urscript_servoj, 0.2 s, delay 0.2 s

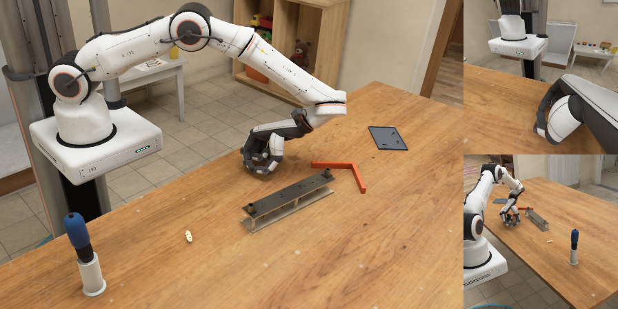R joints -43 59 64 -132 -127 96, 446 315 12, 5 -52 -85, -100 -3 -4, 0, tips 25 56 155, 26 76 157, 9 62 97, -14 58 86, -31 57 78. Torso joints 448. Base. Camera 1120 -405 717, -61 57 -55, 68 74 1
servoj([-0.7492, 1.0364, 1.1174, -2.2970, -2.2132, 1.6835])
rq_move(255)
set_thumb([0.025, 0.056, 0.155])
set_index([0.026, 0.076, 0.157])
set_middle([0.009, 0.062, 0.097])
set_ring([-0.014, 0.058, 0.086])
set_little([-0.031, 0.057, 0.078])
set_torso([0.448])
set_base([0.000, 0.000, 0.0000])

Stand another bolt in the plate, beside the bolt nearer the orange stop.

servoj([-0.7315, 1.0130, 1.1273, -2.2732, -2.2099, 1.6916])
rq_move(254)
set_thumb([0.025, 0.059, 0.154])
set_index([0.026, 0.074, 0.156])
set_little([-0.030, 0.057, 0.079])
set_base([0.000, 0.000, -0.0001])
